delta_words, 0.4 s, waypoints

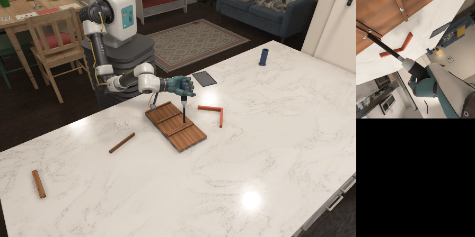R 77 641 893, 94 -7 -33, 33 46 83, 0, tips 35 61 104, 20 35 71, 5 34 70, -9 31 65, -23 36 55. Base. Camera 832, -1 67 74, 100 1 0

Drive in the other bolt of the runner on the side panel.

R left 29 up 13 near 59 tipaway 13 tipleft 2t499502499i502510488m500510488r499510486l502508496
